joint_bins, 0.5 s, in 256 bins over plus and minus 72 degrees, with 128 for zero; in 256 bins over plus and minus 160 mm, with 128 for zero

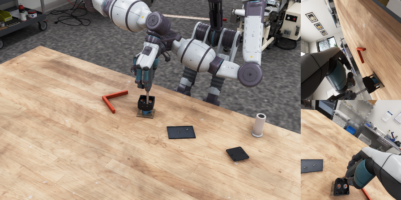R joints 97 31 -86 111 39 -84 81, 700 25 938, -1 1 -100, 100 0 -1, 24, tips 16 33 153, 35 78 154, 9 77 154. L joints 52 20 -79 122 -39 -84 -10, 559 -86 878, 83 48 -28, -48 88 6, 1, tips 24 -42 134, 27 -74 135, 8 -54 93. Torso joints 480. Base. Camera 1772 676 1699, -71 -42 -56, -52 85 3

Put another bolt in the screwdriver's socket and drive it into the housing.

128 128 127 127 128 129 129 20 128 128 128 128 128 128 128 128 128 128 128 128 128 128 128 128 3 128 128 128 128 128 128 128 128 128 127 128 128 128
